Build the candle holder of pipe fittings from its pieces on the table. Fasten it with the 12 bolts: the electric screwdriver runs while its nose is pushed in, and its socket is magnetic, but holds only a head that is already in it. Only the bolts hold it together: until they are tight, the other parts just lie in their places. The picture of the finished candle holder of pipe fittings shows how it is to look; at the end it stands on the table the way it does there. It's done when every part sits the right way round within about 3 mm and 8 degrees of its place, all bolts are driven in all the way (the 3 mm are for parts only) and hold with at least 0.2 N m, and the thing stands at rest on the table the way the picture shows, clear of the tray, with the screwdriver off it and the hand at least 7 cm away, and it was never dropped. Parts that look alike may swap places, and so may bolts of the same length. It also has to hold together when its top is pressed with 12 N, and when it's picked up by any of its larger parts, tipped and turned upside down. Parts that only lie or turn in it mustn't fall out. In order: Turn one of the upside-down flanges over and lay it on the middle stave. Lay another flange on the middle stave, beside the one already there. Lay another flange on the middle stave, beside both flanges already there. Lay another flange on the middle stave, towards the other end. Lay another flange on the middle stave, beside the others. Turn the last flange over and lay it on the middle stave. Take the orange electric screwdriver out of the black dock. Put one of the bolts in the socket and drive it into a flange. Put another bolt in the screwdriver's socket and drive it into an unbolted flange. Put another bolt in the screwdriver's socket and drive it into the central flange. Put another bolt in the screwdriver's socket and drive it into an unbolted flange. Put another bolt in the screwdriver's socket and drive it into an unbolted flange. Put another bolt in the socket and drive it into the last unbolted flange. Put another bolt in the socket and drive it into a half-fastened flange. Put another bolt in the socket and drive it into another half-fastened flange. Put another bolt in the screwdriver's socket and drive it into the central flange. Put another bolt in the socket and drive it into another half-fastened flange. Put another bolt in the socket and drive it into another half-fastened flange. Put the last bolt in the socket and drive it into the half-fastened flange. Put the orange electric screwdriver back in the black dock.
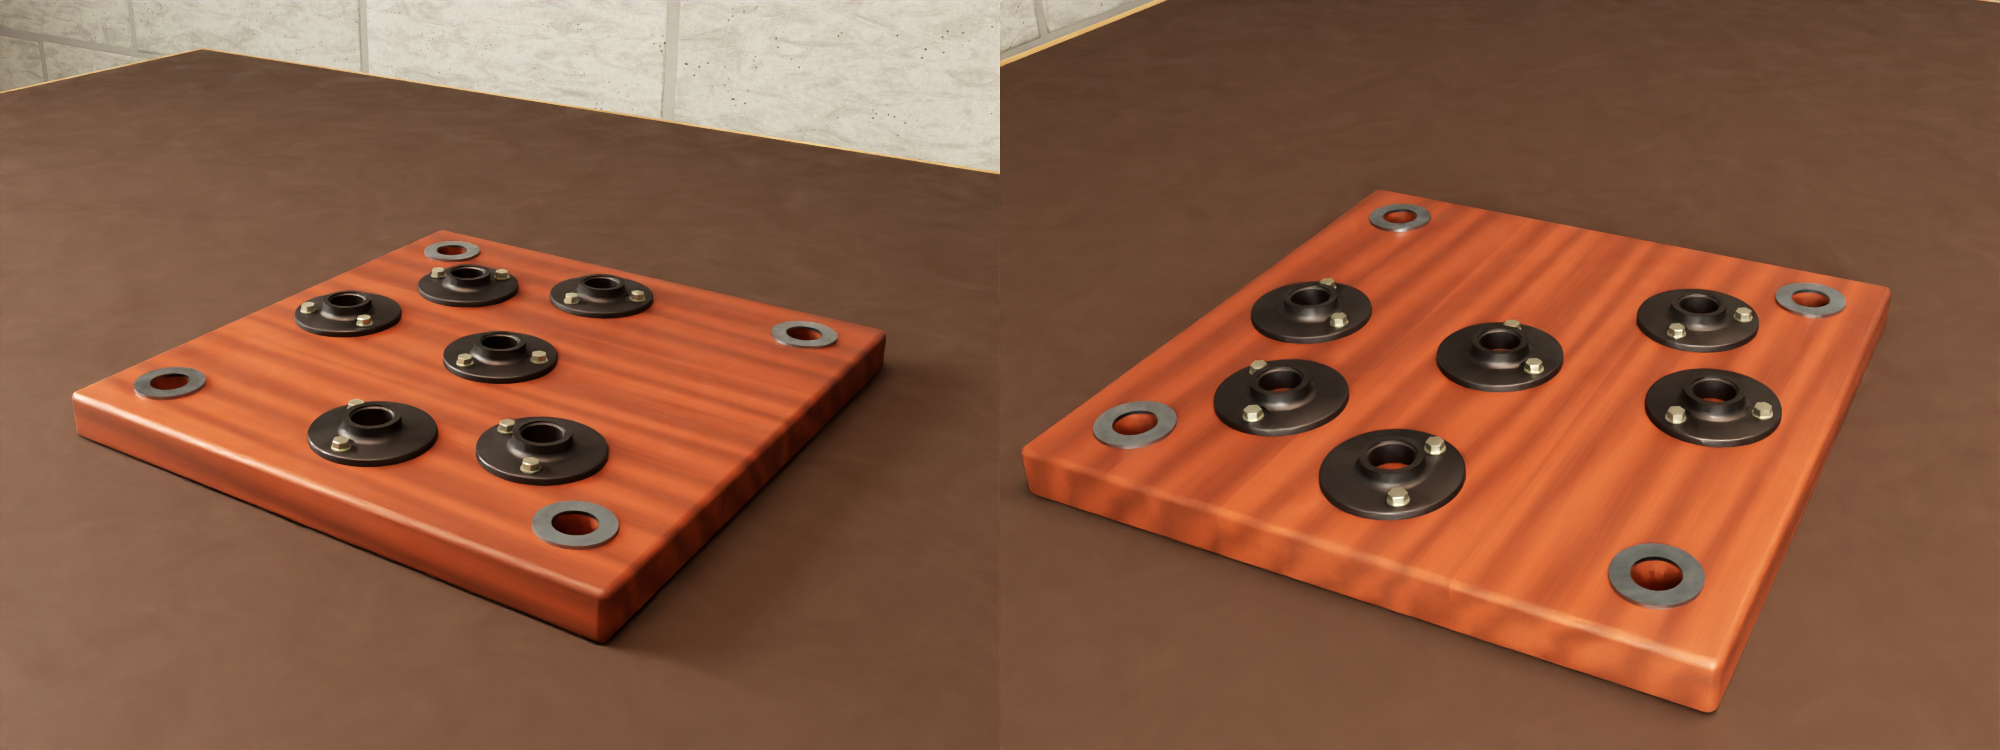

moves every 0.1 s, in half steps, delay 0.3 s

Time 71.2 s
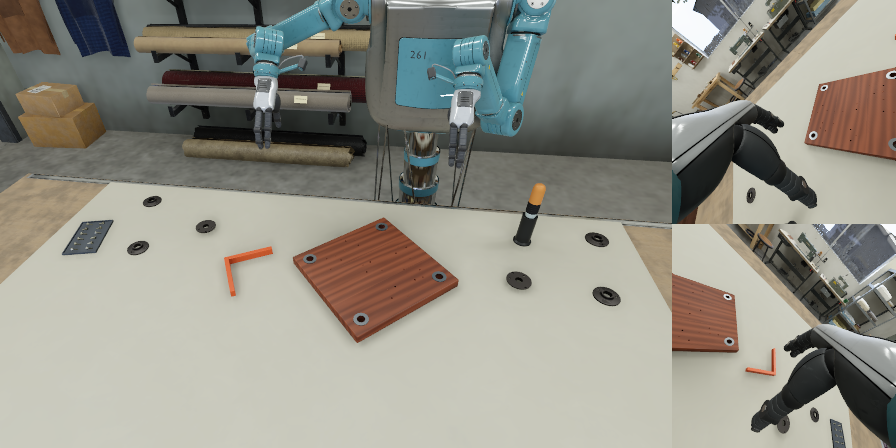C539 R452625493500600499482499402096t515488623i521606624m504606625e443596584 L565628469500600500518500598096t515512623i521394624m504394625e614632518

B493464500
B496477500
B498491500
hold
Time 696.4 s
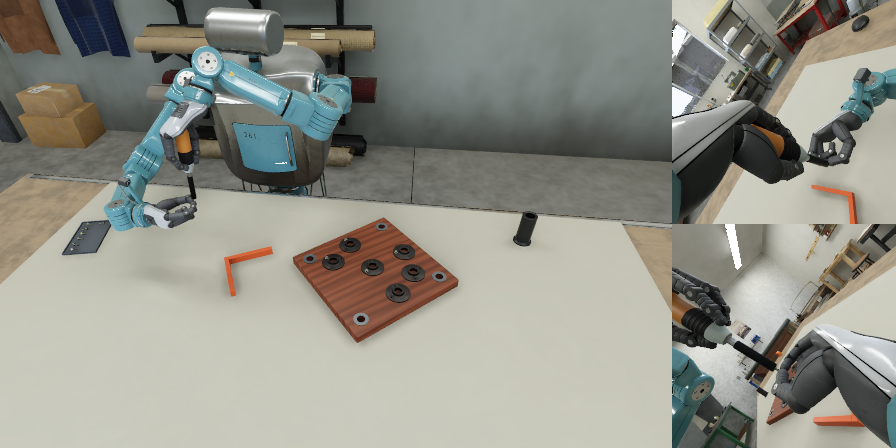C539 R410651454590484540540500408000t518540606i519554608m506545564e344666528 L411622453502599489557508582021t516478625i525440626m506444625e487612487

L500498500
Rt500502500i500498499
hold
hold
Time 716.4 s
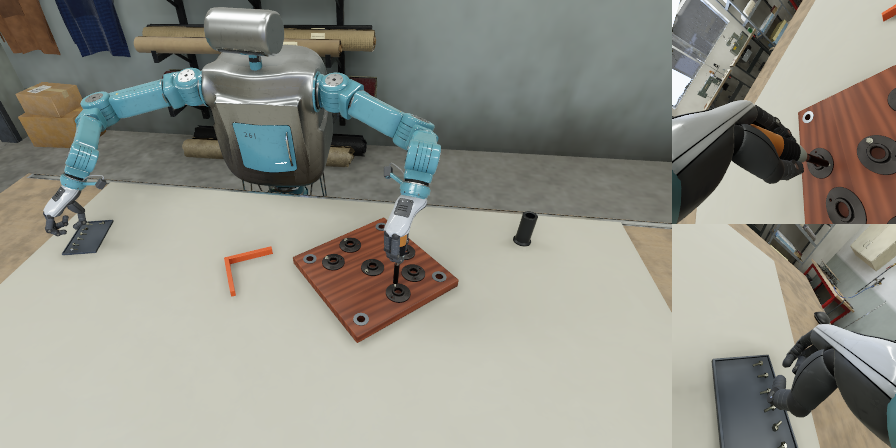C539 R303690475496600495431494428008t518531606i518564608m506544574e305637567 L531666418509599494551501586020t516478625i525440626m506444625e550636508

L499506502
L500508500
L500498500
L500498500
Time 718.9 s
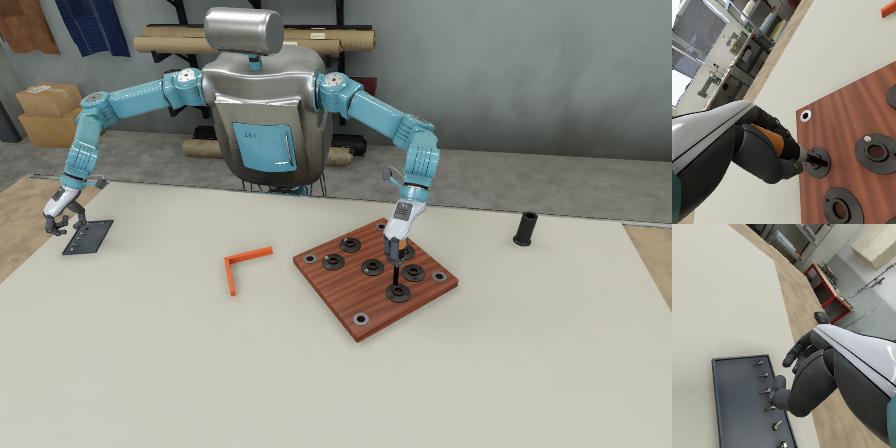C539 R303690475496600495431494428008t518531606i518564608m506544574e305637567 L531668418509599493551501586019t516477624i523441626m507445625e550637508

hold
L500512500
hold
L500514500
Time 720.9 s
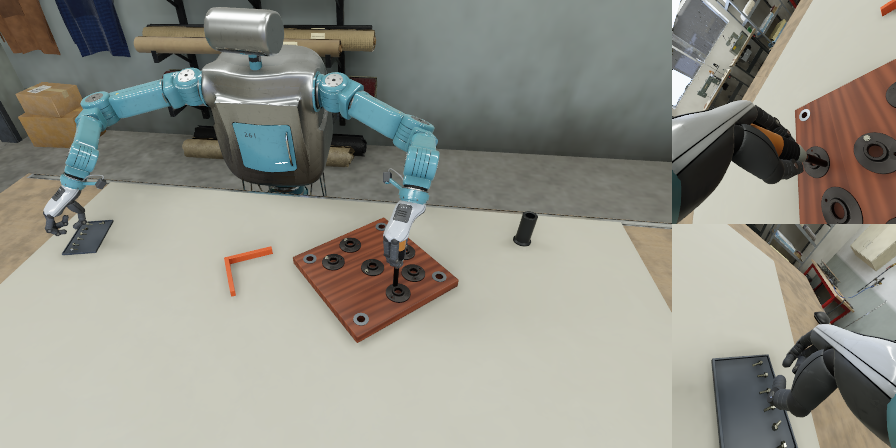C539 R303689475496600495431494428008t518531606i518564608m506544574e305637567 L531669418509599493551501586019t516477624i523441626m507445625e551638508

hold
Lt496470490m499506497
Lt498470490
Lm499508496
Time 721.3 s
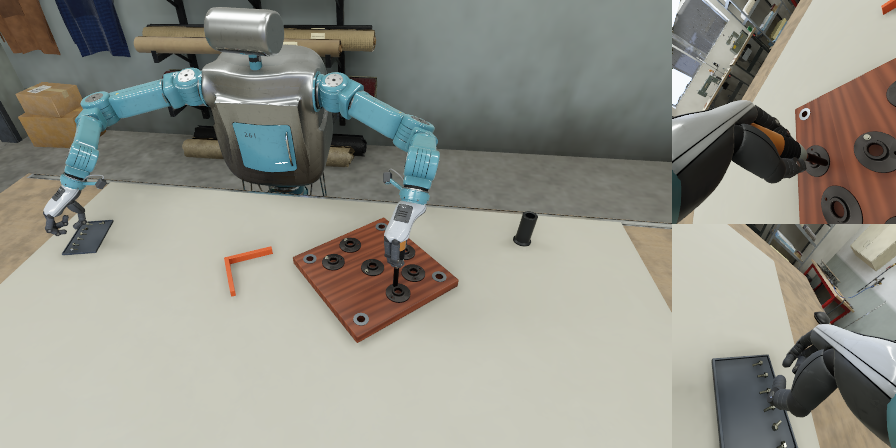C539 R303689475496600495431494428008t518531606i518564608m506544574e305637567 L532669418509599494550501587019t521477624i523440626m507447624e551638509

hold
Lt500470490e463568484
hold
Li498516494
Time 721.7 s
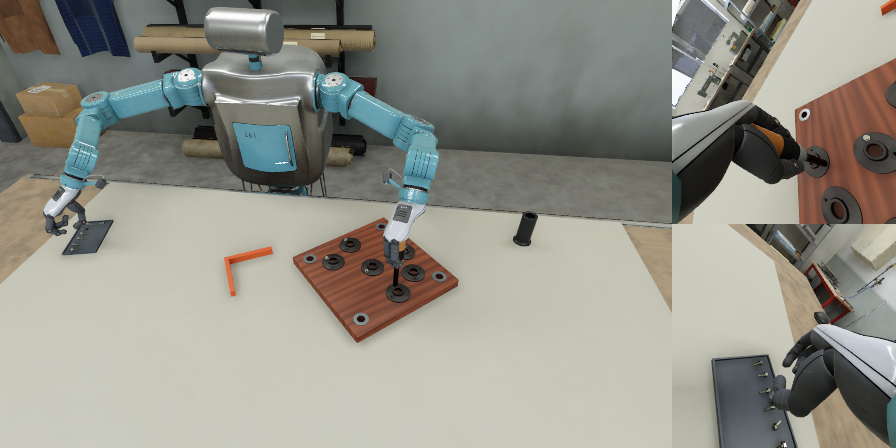C539 R303689475496600495431494428008t518531606i518564608m506544574e305637567 L531669418509599494551501586019t517477624i523440626m506446625e551638508

hold
Lt496470490m500506497
L498512499t494470490i498518493
Lm500508496
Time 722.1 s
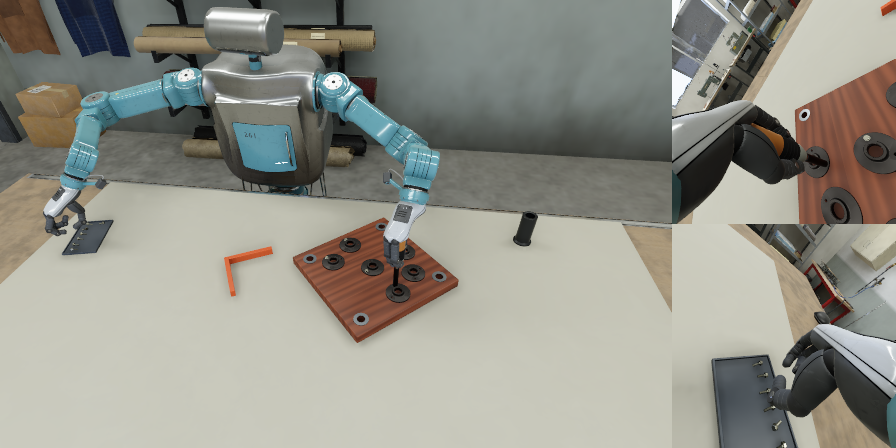C539 R303690475496600495431494428008t518531606i518564608m506544574e305637567 L531670418509599494550501586019t520477624i523440626m506447624e546646506

Lt500470491i497517494
hold
Lt503470491
hold
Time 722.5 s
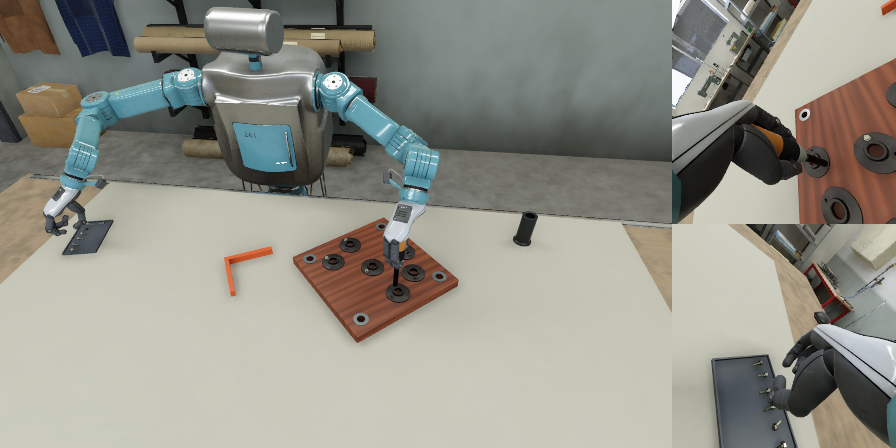C539 R303689475496600495431494428008t518531606i518564608m506544574e305637567 L531670418509599493551501586019t514477624i525441626m506445625e546646506

Lt504470490
hold
Lt505470490i495516493
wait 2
Lt505470490
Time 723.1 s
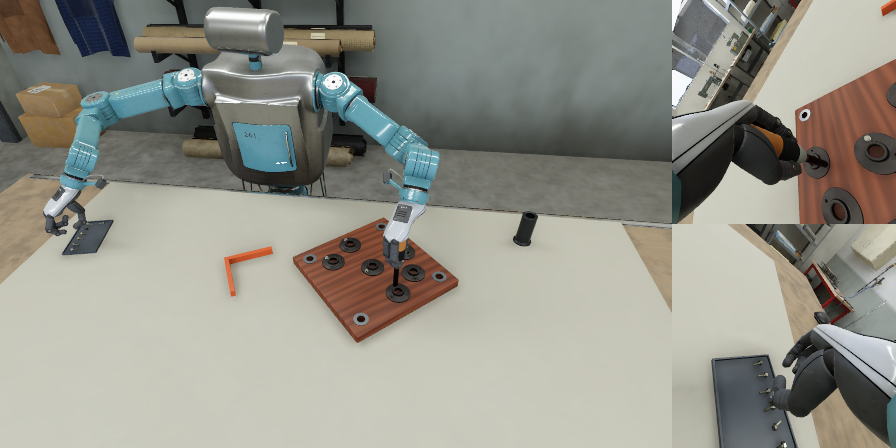C539 R303689475497600495431494428008t518531606i518564608m506544574e305637567 L531669418509599493551502586019t513477624i526442626m507445625e546646506

hold
Lt506470490
hold
hold
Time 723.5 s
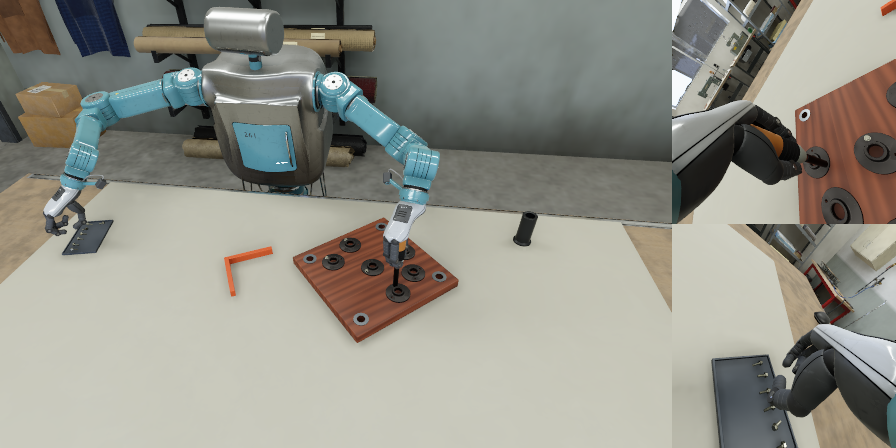C539 R303689475496600495431494428008t518531606i518564608m506544574e305637567 L531670418509599493551502586019t514477624i525442626m507445625e546646506

hold
hold
hold
Lt506469490
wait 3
Lt506469490
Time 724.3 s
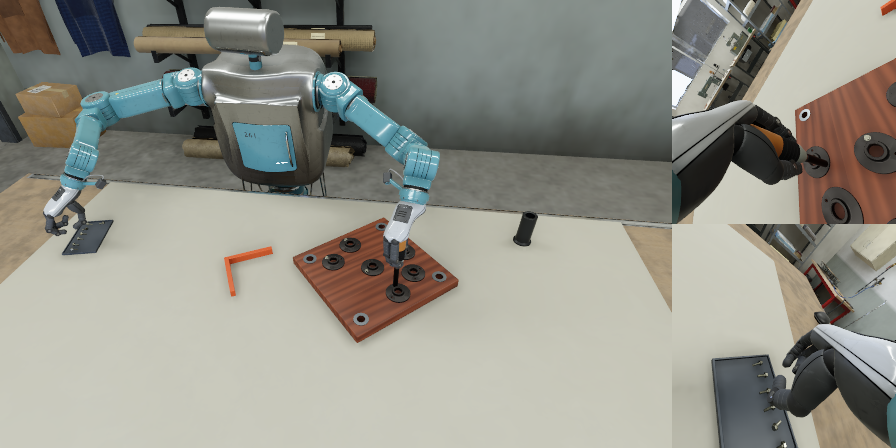C539 R303689475496600495431494428008t518531606i518564608m506544574e305637567 L531670418509599493551501586019t515477624i525441626m507445625e546646506

Lt507469490i496517493
hold
hold
hold
Li495518493
hold
Lt507469490
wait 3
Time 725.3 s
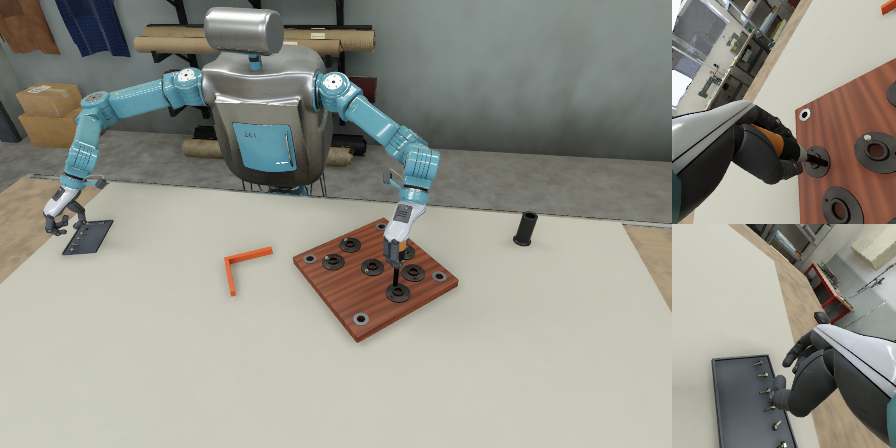C539 R303689475496600495431494428008t518531606i518564608m506544574e305637567 L531669418509599493551501586019t515477624i525441626m507445625e546646506

hold
hold
Lt507469490
Li495518492
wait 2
Li497518493
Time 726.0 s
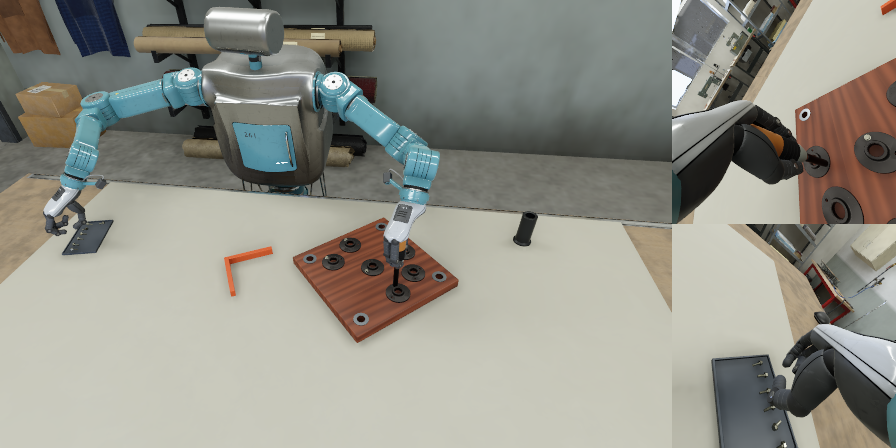C539 R303689475496600495431494428008t518531606i518564608m506544574e305637567 L531669418509599493551501586019t516477624i525441626m507445625e546646506

Lm499508496
Li498517493
Lt505469490i498518493
hold
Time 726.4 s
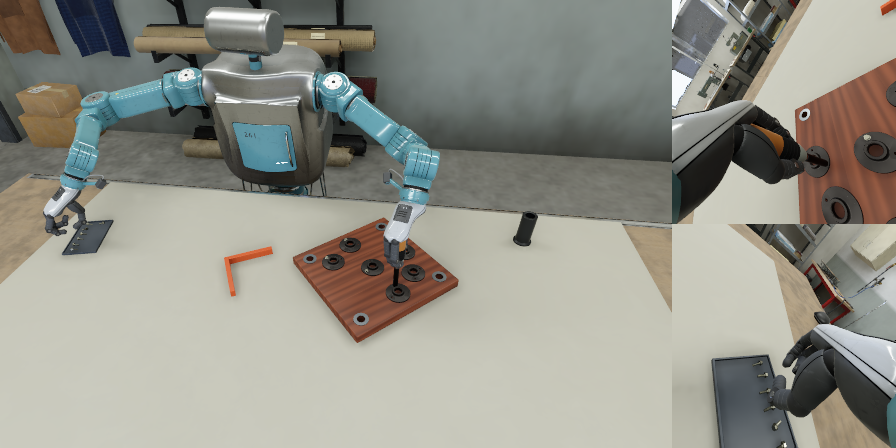C539 R303689475496600495431494428008t518531606i518564608m506544574e305637567 L531670418509599493551501586019t517477624i523441626m507446625e546646506

hold
hold
hold
Lt504469490
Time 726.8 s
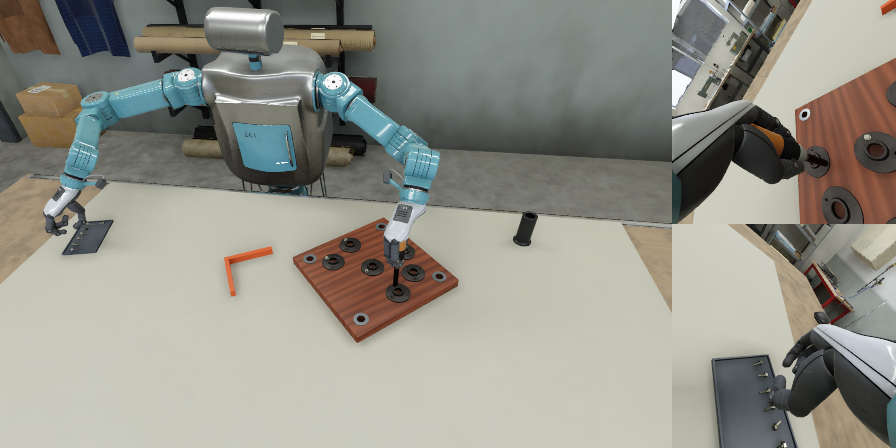C539 R303689475496600495431494428008t518531606i518564608m506544574e305637567 L531670418509599493551501586019t517477624i524441626m506446625e546646506

hold
hold
hold
hold
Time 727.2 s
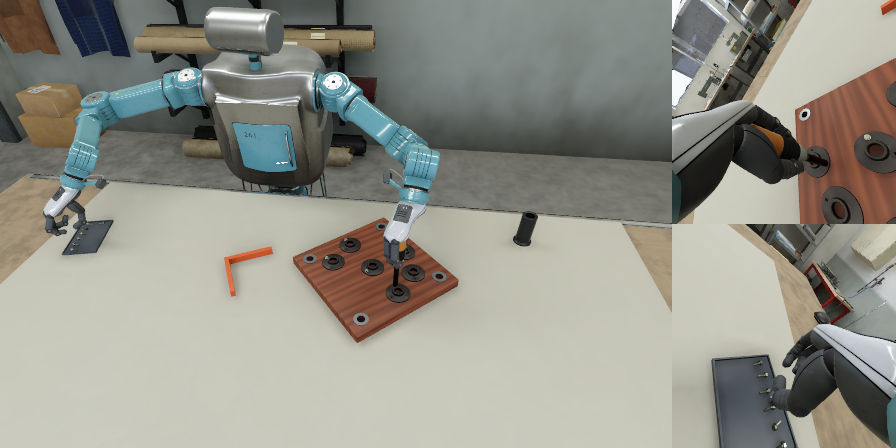C539 R303689475496600495431494428008t518531606i518564608m506544574e305637567 L531670418509599493551501586019t517477624i524441626m506446625e546646506

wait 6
L500514500t504474492i497516494m499506497
R501504498 Lt501489498i499507498m500503499
R501508496 Lt500501500i500499500m500499500
R502518494 Lt500501500
R503528490500502500500 Lt500501500i499498500m500498500
R503534490 L500510500t500501500i499498500m500497500
R503536490500502500500 L500508500504500501500t500503500i500495500m500494500
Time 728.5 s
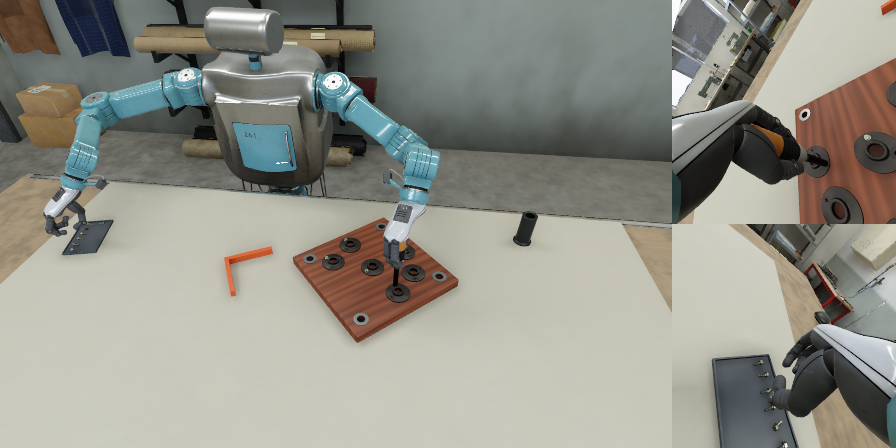C539 R303690474497600495431494428008t518531606i518564608m506544574e305637566 L531670418509599493551501586021t516479625i525440626m506445625e546646506

R502530492 L499506502t500505499i500490499m500485500
R502522494500502500500 L499504502t499504499m500487500
R503518499 L502504501502500501500t499501499i500495499m500491500
R500516500 L502502501504500501500t499499500m500498500
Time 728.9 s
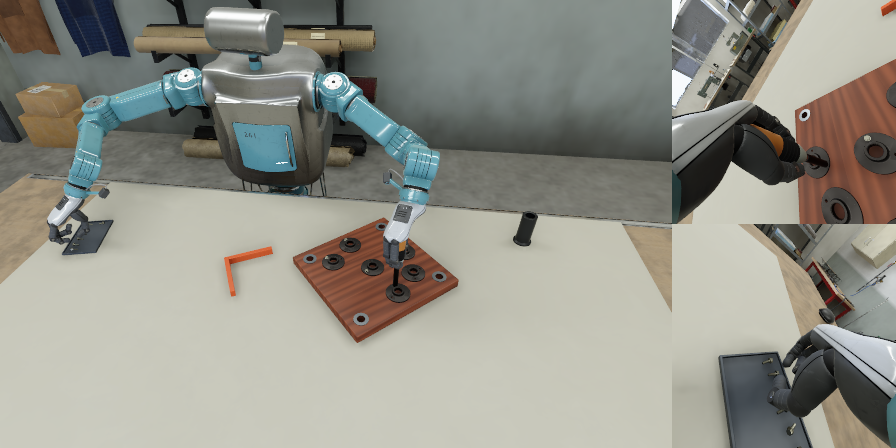C539 R304697473497600495430494429008t518531606i518564608m506544574e306640564 L531669418509599494551501586026t516481625i524437626m506442625e546646506

R500512500 Lt500497500
L502504501t500498501
R501506498
Rt499504501i500496500 L500504500t500496500i500504500m500504500
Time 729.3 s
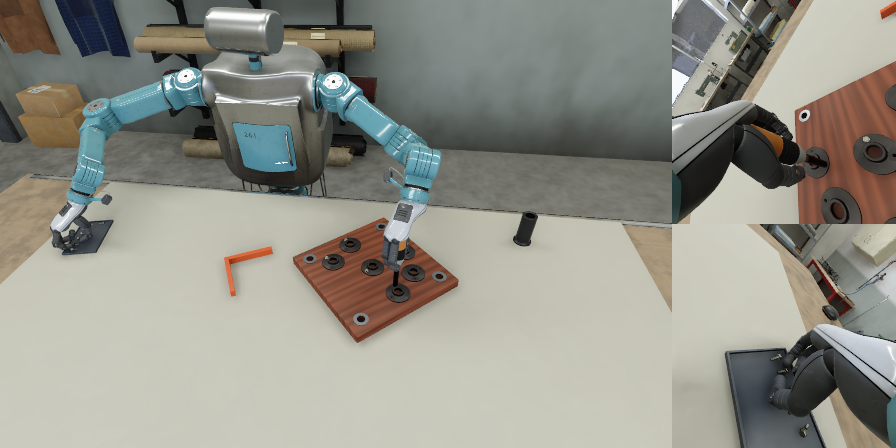C539 R304701472497600495429494430008t518531606i518564608m506544574e307641563 L531669418508600495551500586040t515484624i524429625m506429625e545645505

R500506500t500502500i500498499 Lt500499500
Rt500504499i500496498m500500497 Li500504500m500504500
Rt501505498i501495497 Li500504500m500505500
Rm500500497 Li500504500
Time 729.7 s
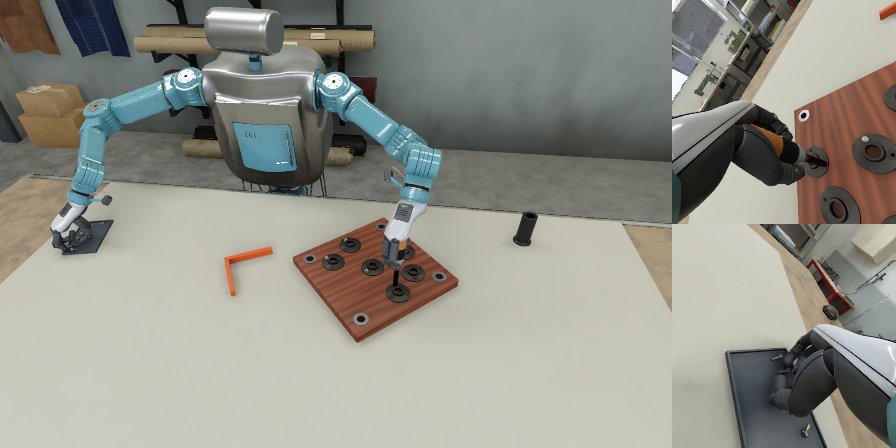C539 R304701472497600495429494430007t518531606i518563608m506544574e307642563 L531669418508600496551500586037t515482624i524430625m506431625e545645505

Rm500500497 Li500504500m500505500
Rt500502500i500498500m500500497 Li500505500m500505500
Rm500500497 Li500505500m500505500
Rt500501500i500498500m500500497 Li500505500m500505500
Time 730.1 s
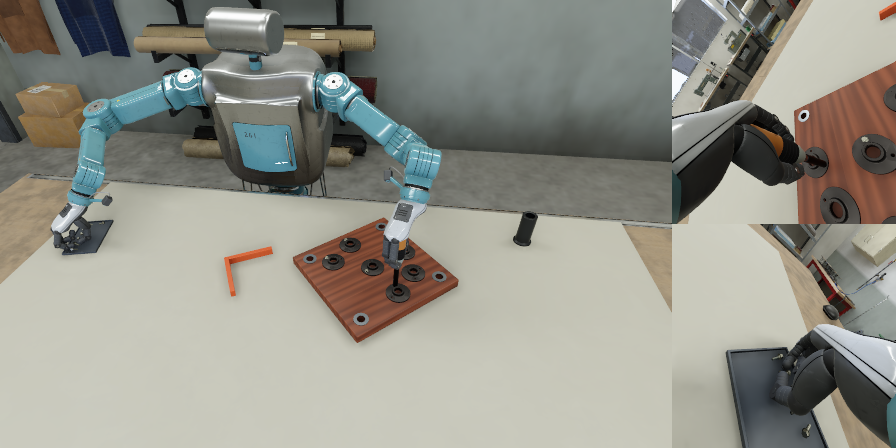C539 R304702472497600495429494430000t518537604i519558605m506544571e307642563 L531669418508600496551500586030t515481624i524436625m506436625e545645505

Rt500500501i500499501m500500497 Li500499500m500505500
Rm500500497 Lt500496500i499502500m500501500
Rm500501498 L502504501t500492499i499504499m500501499
Rt500501501i500499501 Lt500489498i499507498m500503497
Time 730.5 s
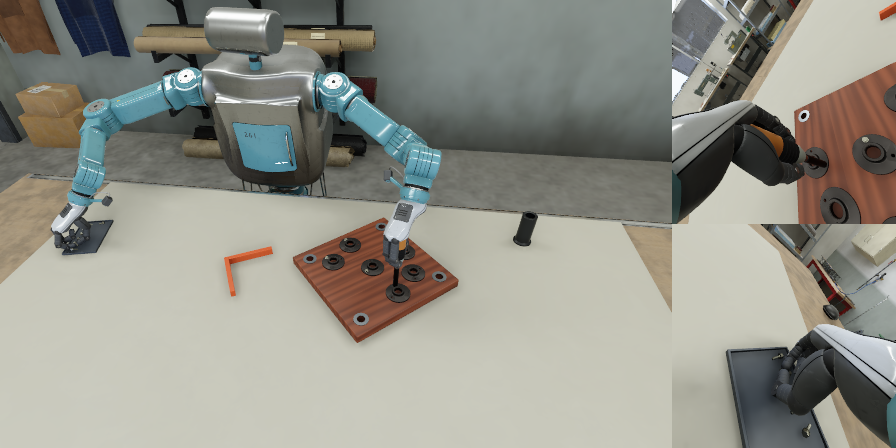C539 R304702472497600495429494430000t518539604i519556605m506544568e307642563 L531669418508600496551500586026t515481624i524439626m506442625e545645505

Rm500500501 Lt500489498m500505497
Ri500499500 Lt500488498i499508497m500506497
Rt500502500i500498500 Lm499506498
Rm500500501 Lt501489498
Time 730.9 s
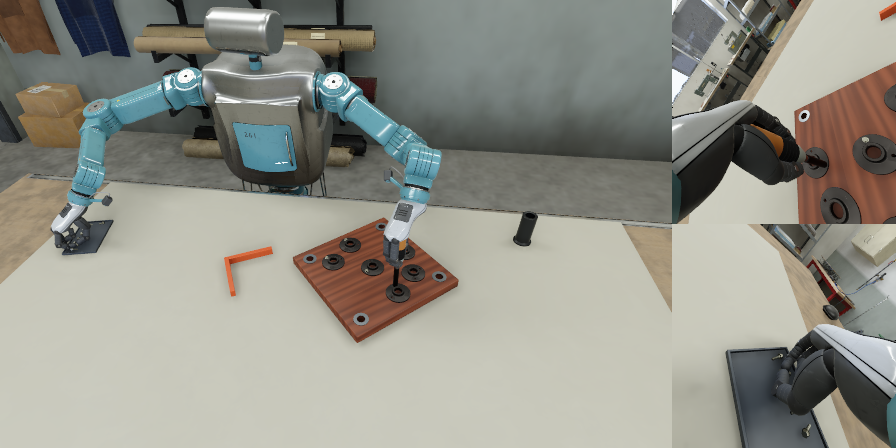C539 R304702472496600495429494430000t518539604i519555606m506544565e307642563 L531669418508600495551500586023t515478624i524440626m506442625e545645505

Li498508498
hold
hold
hold
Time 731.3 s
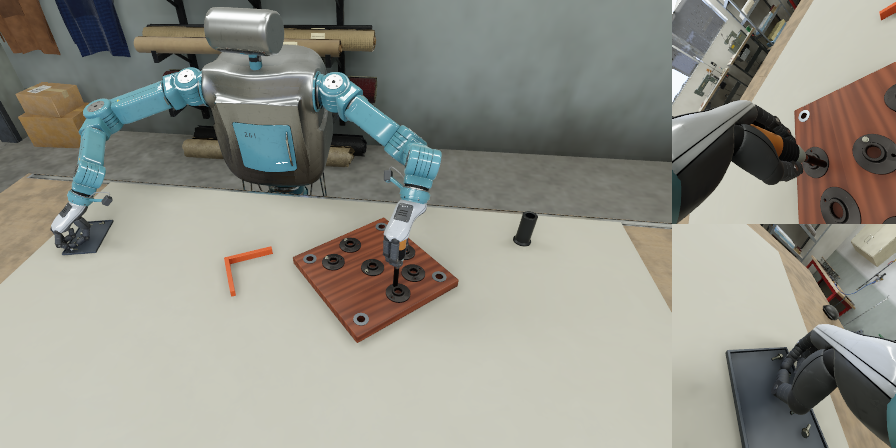C539 R304702472496600495429494430000t518540605i519554607m506544566e307642563 L531669418508600495551500586022t515478624i525440626m506443625e545645505

Lm500505498
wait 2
R500500500
R500496500
R500486500t500502499
R500478500i500497499m500500499
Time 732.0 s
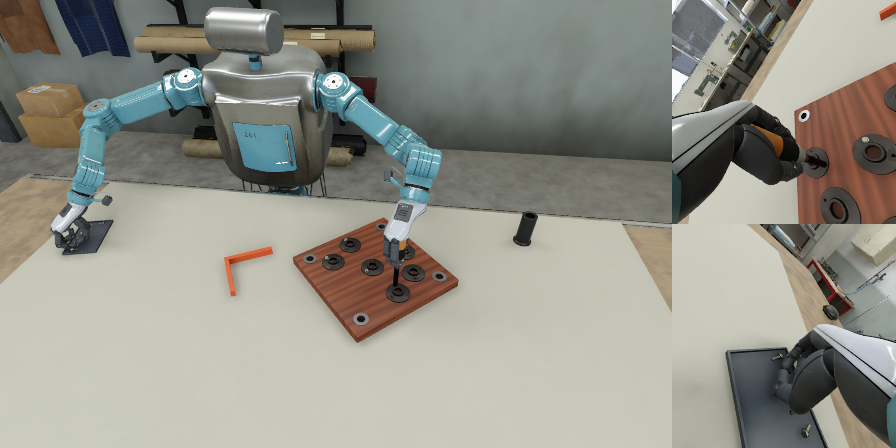C539 R304701472496600495429494430000t518540605i519554607m506544566e307642563 L531669418508600495551500586022t515478624i524440626m506443625e545645505

R500476500t500502499
R501478498m500501498
hold
R500496500t500503499
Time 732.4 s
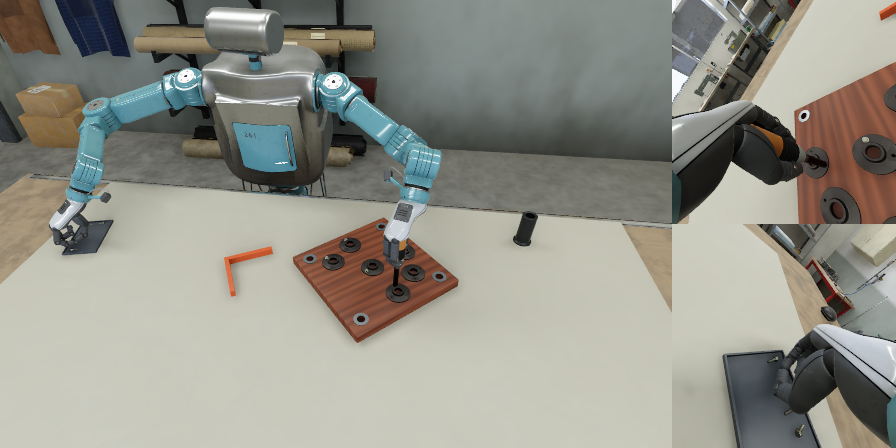C539 R304698472496600495429494430000t518540605i519554607m507544566e307641563 L531669418508600495551500586022t515478624i524440626m506443625e545645505

hold
hold
hold
hold
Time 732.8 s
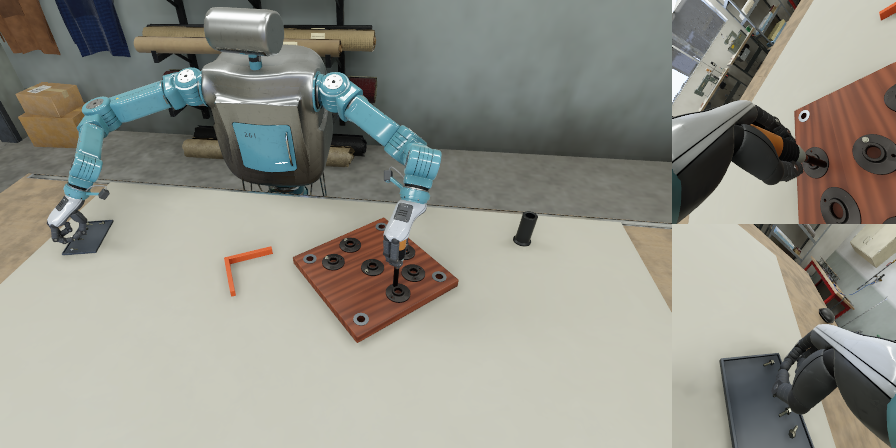C539 R304696472496600495429494430000t518540605i519554608m507545564e306640563 L531669418508600495551500586022t515478624i524440626m506443625e545645505

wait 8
R502500501i501497498 Li499509497
R503496499500498500500
R504492499501494503500 L502500501
R513480498503484505500 L502496501
R524468497506472508500 L500488500
R537456495508456513500 L500476500
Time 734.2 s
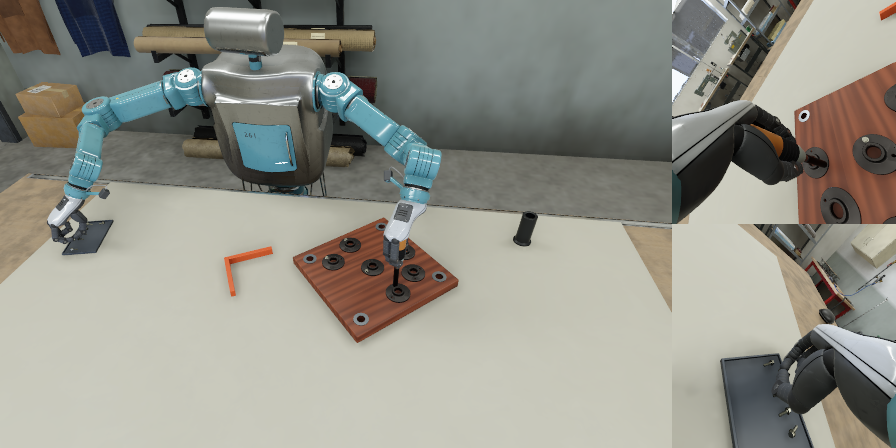C539 R304695472496600495430494429000t518540606i519554608m507545564e306640563 L531669418508600495551500586021t515478624i525440626m506443625e545645505

R548452494509446518500 L500464500
R556454494509440519500 L497458501
R563462494508438521500e499482497 L493454502
R566472496504436520500 L479454506502502501500
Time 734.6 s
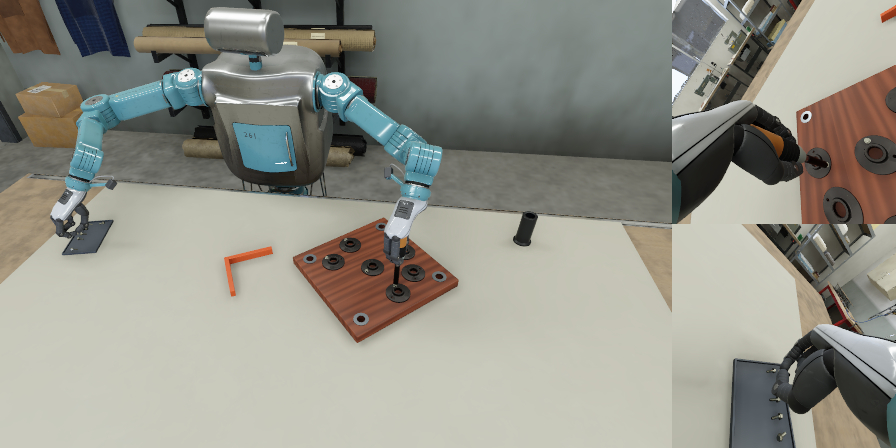C539 R311688471489599498451493413000t518540606i519554608m507545564e306638564 L531665418508600496551500586022t515478624i525440626m506443625e545644505

R571478495502436521500 L463458511
R573484495500438521500 L440464517501504503500
R575486496498438520500 L424466522501506503500
R572486497493438521500 L411468529501506504500
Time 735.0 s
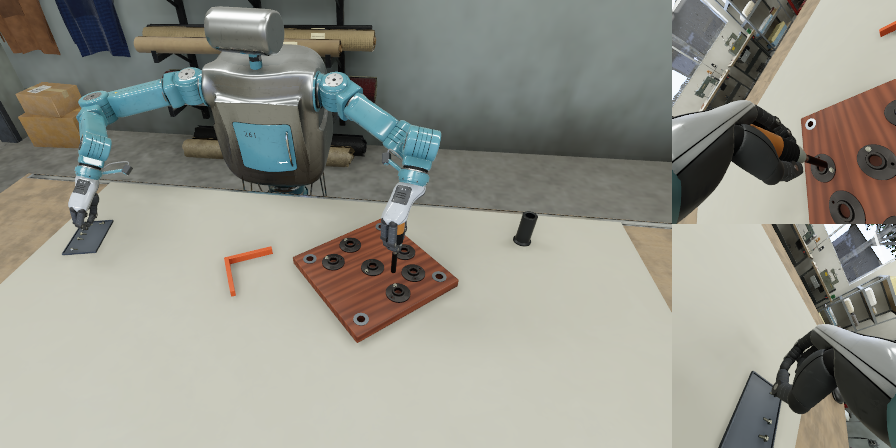C539 R324680470475597494496493400000t518540606i519554608m507545564e306635563 L528656419507600496551499586021t515478624i525441626m506443625e544640503

R572486497488436519500 L406470532501506504500
R572486497485436516500 L404472531503506505500
R571488499483438514500 L404470531503506505500m500504498
R570486499483438514500 L404470531503506505500
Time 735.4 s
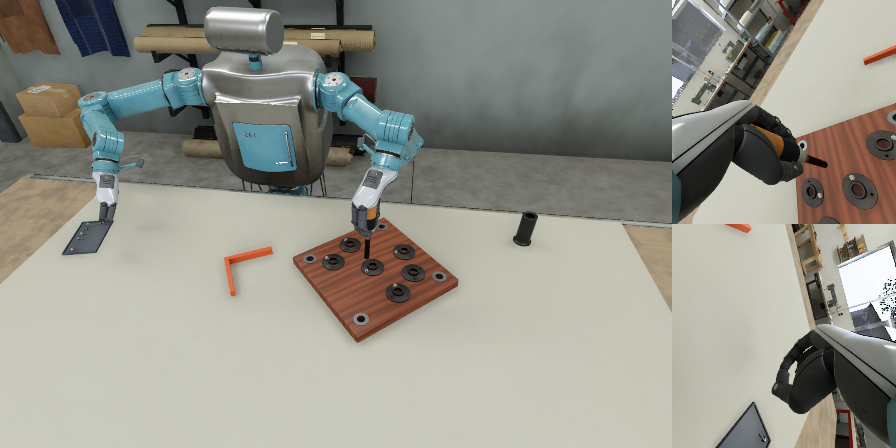C539 R339677468465591476542493410000t518540606i519554608m507545564e306634562 L511649424505600496555500584021t515478624i525441626m506443625e542640501

R570486499483438516500e500490492 L405472529503506505500
R568486496481436515500 L405472529503506505500
R566486496481436513500 L405470529503506505500
R566486496482438511500 L405468529501506504500e457484476
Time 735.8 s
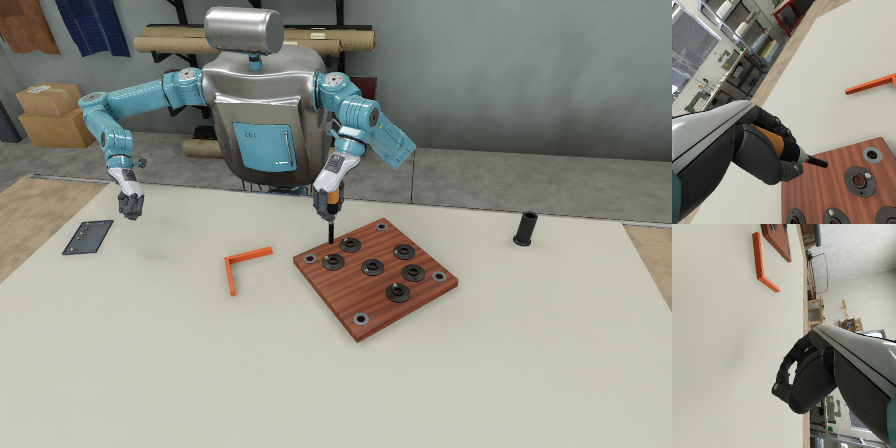C539 R354673467472582451579491440000t518540606i519554608m507545564e306635562 L491644431502600498558501581021t515478624i525441626m506443625e536641497

R566486496481438509500 L405470529501508504500
R565486493478436504500 L405470529503508505500t502489498
R563486492477436499500 L405472529503506505500
R565486493478436497500 L405472529503506505500i497509497
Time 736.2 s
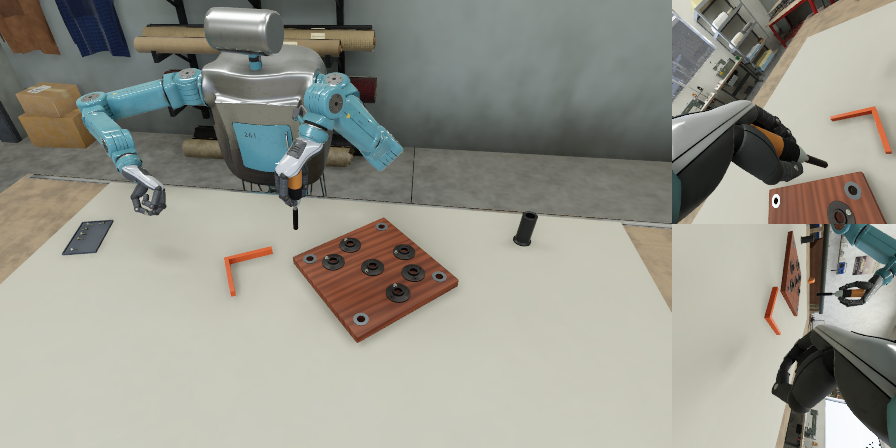C539 R370670465492572431598494483000t518540606i519554607m507545564e307633558 L470637438499600499562502579021t515478624i525441626m506443625e526639492

R568486492476436495500 L405472529503506505500
R566486489477436493500t501503499 L405472529501506504500
R564486489478436491500 L405472529501506504500
R562484490478438489500 L408472528503506505500
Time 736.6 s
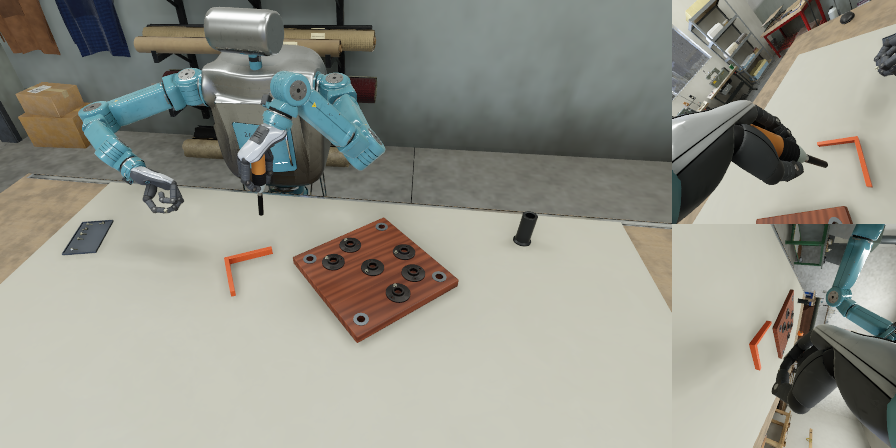C539 R385666462527560425595496530000t518540606i519554607m507545564e311638550 L450632445496600501566502575021t516478624i524441626m506443625e514635487

R560484489481442488500e566516428 L409474528503506505500
R551484491487450490500 L419482525501506504500e457466497
R540486492490462491500 L433490521e479462500
R525494495494476494500 L453506515501502503500e496474501
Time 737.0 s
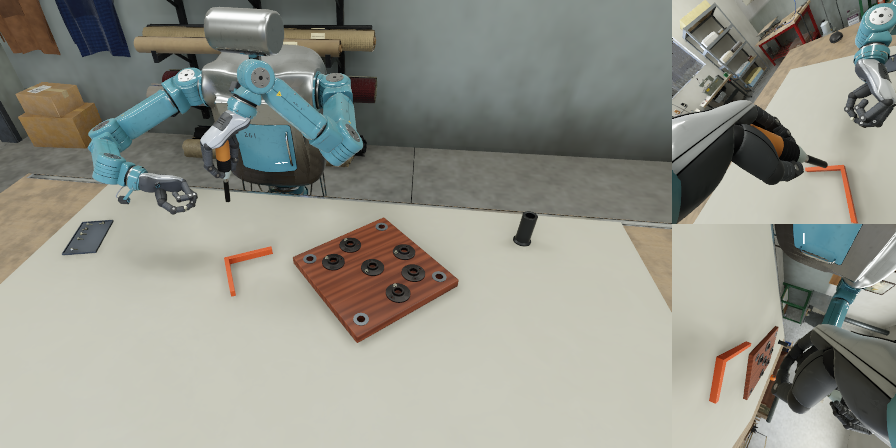C539 R400663460563545437571498570000t518540606i519554607m507545564e322647537 L429626451493600503569503573021t516478624i524440626m506444625e499630485

R511496497497488497500 L469518511501502503500t501488498e504490501
R504500499e509506497 L485526508e513502500
L494526505i499508497
L497518501
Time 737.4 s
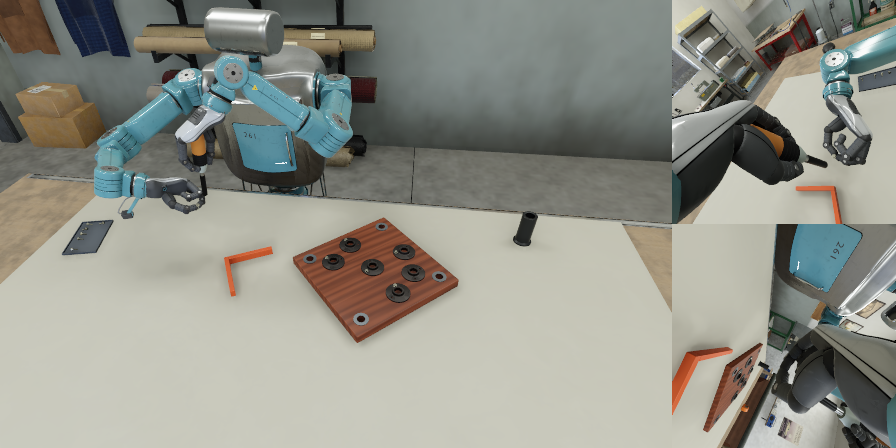C539 R408660459580537453551499586000t518540606i519554607m507545564e333647525 L416626456492600504571503571021t516478624i524441626m506444625e493623485

L498508499
hold
hold
hold
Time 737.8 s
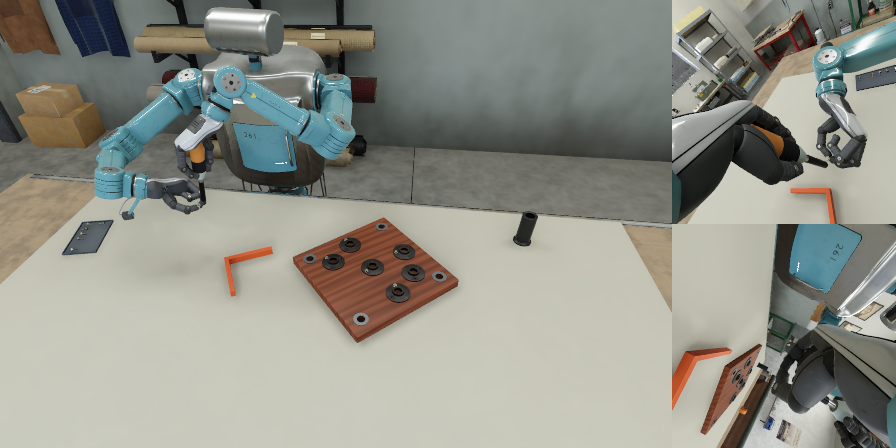C539 R408660459580537453551499586000t518540606i519554607m507545564e334648524 L415630456491600504571504571021t515478624i524441626m506444625e494624485

hold
hold
hold
hold
hold
hold
hold
hold
hold
hold
hold
hold
hold
hold
hold
hold
hold
hold
hold
hold
hold
hold
hold
hold
hold
Lt501488498
hold
hold
hold
Lm500503499
hold
hold
Lm500504498
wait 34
L499498502498496499500
L499500504498488499500
L498500508497476497500t502488498
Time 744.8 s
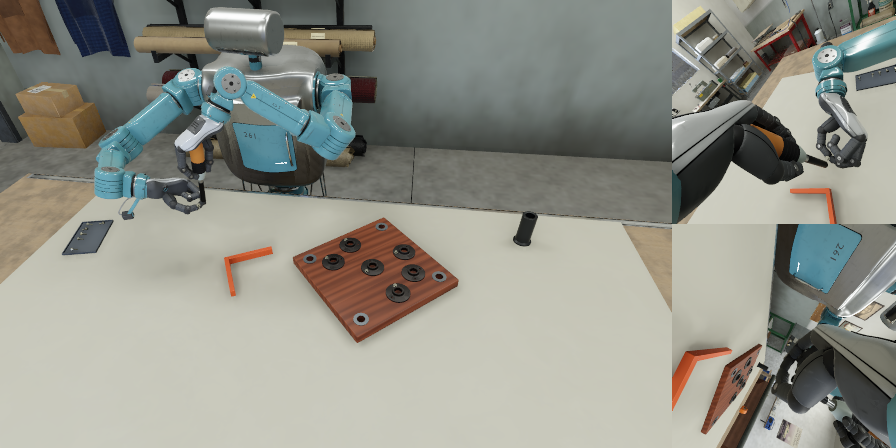C539 R408660459580537453551499586000t518540606i519554607m507545564e334648524 L415631456491600504571504571021t515478624i524441626m507443625e494625485

L499500510495462496500e494478500
L499500510495462496500e499466502
L500500508497472497500
L499500504499484497500
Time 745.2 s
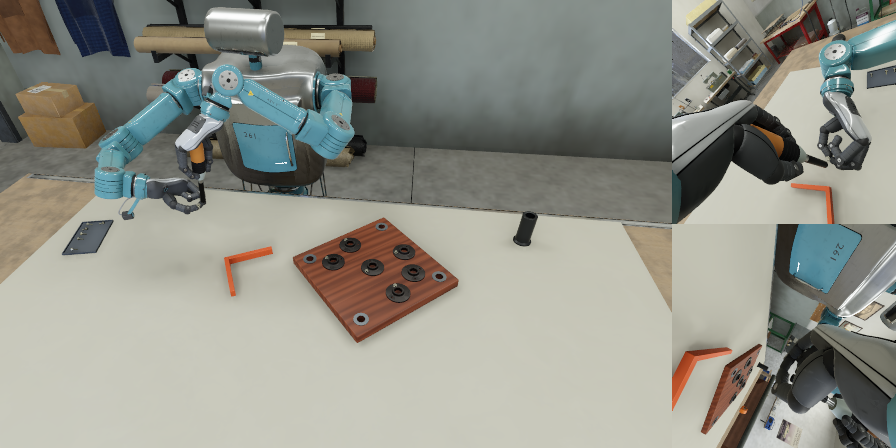C539 R408660459580537453551499586000t518540606i519554607m507545564e334648524 L414631457492600501561504579021t516478624i524441626m507443625e494624485

L499500502
Lt501488498
hold
hold
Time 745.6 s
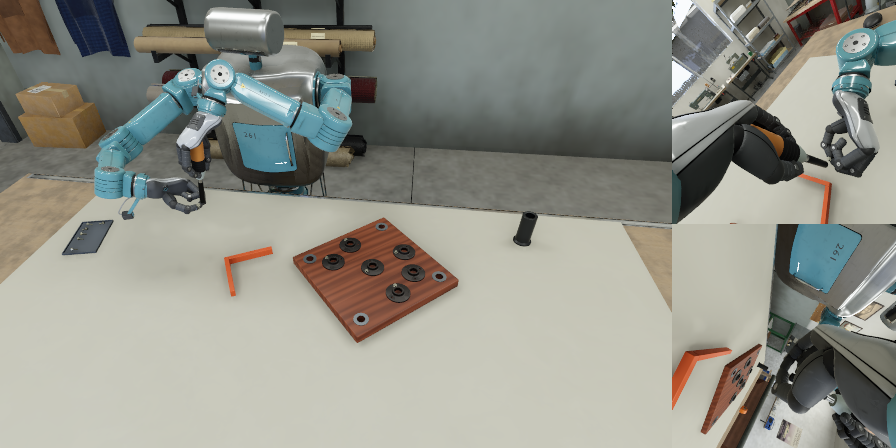C539 R408660459580537453551499586000t518540606i519554607m507545564e334648524 L414631459494600497546505589021t516478624i524440626m507443625e492619485

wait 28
Rt501503499
hold
hold
hold
hold
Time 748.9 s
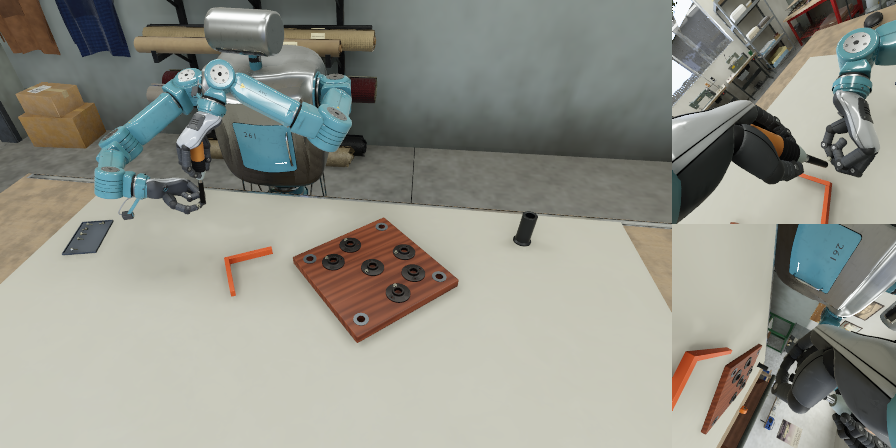C539 R408660459580537453551499586000t518540606i519554607m507545564e334648524 L414631459494600497546505589021t516478625i524440626m507443625e492619485

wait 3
Le504492501
L496498501
L492498500i499507498e499486502
L486502498e497484501
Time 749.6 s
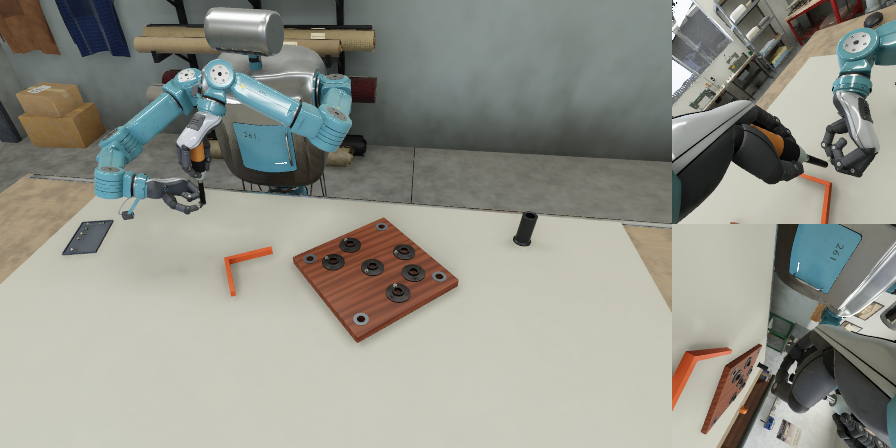C539 R408660459580537453551499586000t519540606i519554608m507545564e334648524 L414631459494600497546505589021t516478625i524440626m507443625e492619485

L486500498
L490500499
L494498500
R500498500
